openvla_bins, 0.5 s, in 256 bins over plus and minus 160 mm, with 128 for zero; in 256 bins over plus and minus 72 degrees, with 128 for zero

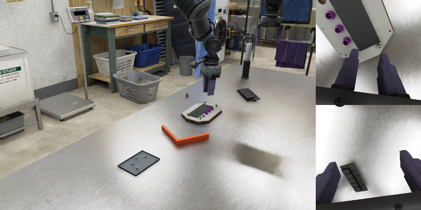R 591 -349 1512, 0 92 39, 99 6 -14, 94. L 226 -63 1253, 0 92 39, -31 -37 88, 32. Base. Camera 513, 0 -92 -39

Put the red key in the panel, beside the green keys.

128 128 128 128 128 128 255 103 105 165 127 192 155 86 128 128 128
